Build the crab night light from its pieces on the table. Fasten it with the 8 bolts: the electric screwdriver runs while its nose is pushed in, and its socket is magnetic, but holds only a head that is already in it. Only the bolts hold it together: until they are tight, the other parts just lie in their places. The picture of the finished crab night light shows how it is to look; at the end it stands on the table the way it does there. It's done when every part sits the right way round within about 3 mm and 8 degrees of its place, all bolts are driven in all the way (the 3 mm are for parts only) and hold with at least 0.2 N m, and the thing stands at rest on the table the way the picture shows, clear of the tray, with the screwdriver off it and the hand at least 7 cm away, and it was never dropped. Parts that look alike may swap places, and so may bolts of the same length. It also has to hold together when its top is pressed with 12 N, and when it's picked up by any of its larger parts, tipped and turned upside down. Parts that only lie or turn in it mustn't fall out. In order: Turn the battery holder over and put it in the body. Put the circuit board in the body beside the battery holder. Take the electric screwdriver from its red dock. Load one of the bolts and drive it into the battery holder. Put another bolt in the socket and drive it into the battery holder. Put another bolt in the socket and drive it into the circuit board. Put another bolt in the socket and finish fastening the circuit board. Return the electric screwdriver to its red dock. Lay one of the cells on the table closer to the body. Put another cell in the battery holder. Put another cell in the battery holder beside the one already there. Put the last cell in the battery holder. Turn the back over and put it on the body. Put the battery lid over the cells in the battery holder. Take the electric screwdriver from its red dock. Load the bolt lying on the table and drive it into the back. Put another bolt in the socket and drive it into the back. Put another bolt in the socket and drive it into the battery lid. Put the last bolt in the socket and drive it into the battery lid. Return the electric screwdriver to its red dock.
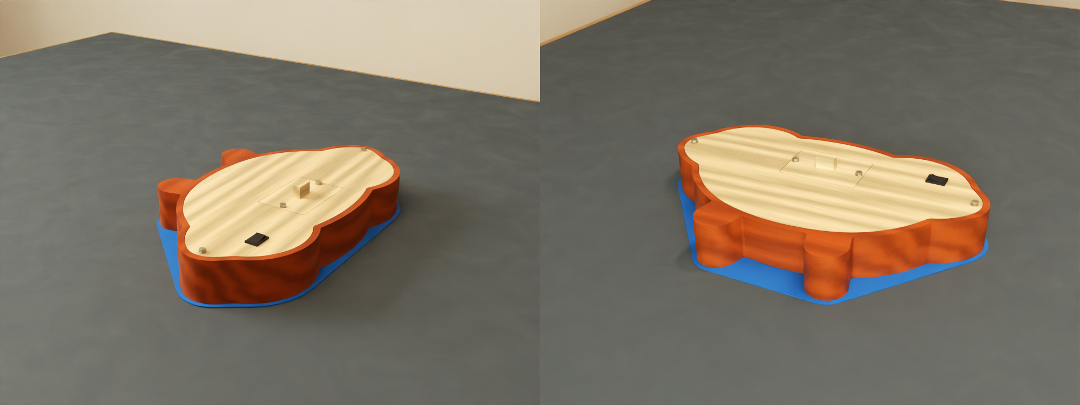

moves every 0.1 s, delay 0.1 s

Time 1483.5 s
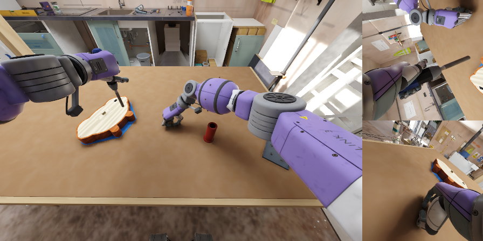C550 R492620346501600500401501483000t518535605i520558607m507543569r490540561e556549298 L438546351446533578417496444000t564403579i521460584m505465574r489467567e384522257 E500550

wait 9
Ri499499500
hold
hold
hold
hold
Ri500501500
hold
Ri501501500
hold
hold
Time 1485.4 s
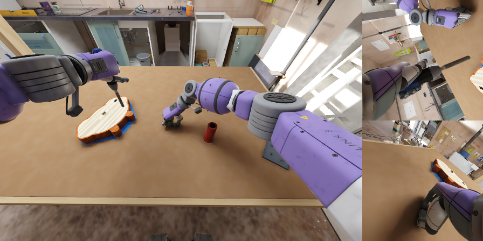C550 R492620346501600500401501483000t518536605i519557607m507543569r490540561e556549298 L438546351446533578417496444000t564403579i521460584m505465574r489467567e384522257 E500550

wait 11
Ri499500501
hold
hold
hold
hold
Ri500501500
hold
Ri501501500
hold
hold
hold
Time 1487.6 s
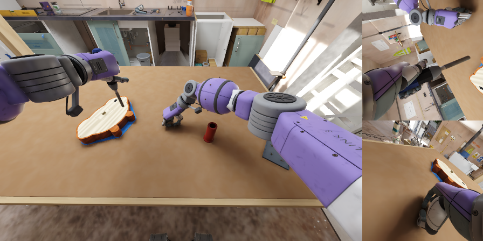C550 R492620346501600500401501483000t518536605i520558608m507543569r490540561e556549298 L438547351446533578417496444000t564403579i521460584m505465574r489467567e384522257 E500550

hold
hold
hold
hold
Ri499500500
hold
hold
Ri500500501
hold
hold
hold
hold
hold
hold
hold
hold
Ri500500499
hold
hold
hold
Ri500500501
hold
hold
hold
hold
hold
hold
hold
Ri500501500
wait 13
Ri501500501
hold
hold
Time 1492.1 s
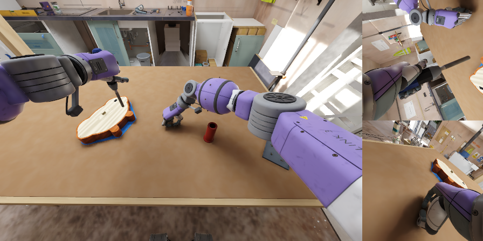C550 R492620346501600500401501483000t518536605i520558608m507543569r490540561e556549298 L438546351446533578417496444000t564403579i521460584m505465574r489467567e384522257 E500550

hold
hold
hold
hold
hold
Ri499501500
hold
hold
Ri499500500
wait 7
Ri501500500
hold
hold
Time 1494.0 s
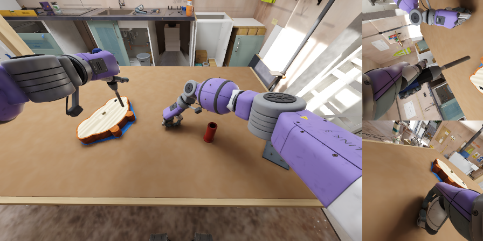C550 R492620346501600500401501483000t518536605i519558607m507543569r490540561e556549298 L438546351446533578417496444000t564403579i521460584m505465574r489467567e384522257 E500550

Ri500500501
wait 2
R501499499t500500501m500500503r500500502
Rt499504501i499495500m499500505r500500505
hold
Ri500495499m500500503
